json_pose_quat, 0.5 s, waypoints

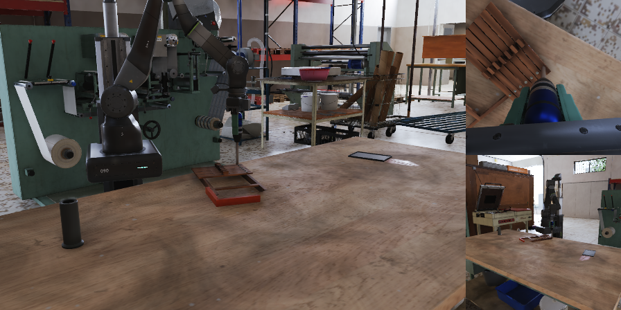R 216 396 152, 0 -1 -100, -81 59 -1, 36. Base. Camera 1676 -72 420, -93 29 -23, 30 95 -1
{"arm": {"position": [0.216, 0.396, 0.152], "rotation": [0.000, 0.454, -0.891, 0.004], "gripper": 0.036}, "base": [0.000, 0.000, 0.000]}

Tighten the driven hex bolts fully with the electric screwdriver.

{"arm": {"position": [0.216, 0.396, 0.146], "rotation": [0.002, 0.454, -0.891, 0.003], "gripper": 0.026}}
